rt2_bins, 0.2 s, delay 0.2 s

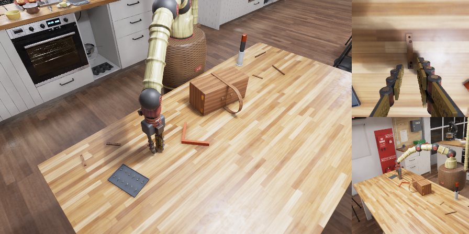R 521 -626 791, 0 0 -100, -4 100 0, 26. Base. Camera 1090 -1007 1587, -55 49 -67, 68 73 -2

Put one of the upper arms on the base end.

0 128 127 126 128 128 126 205 128 128 128
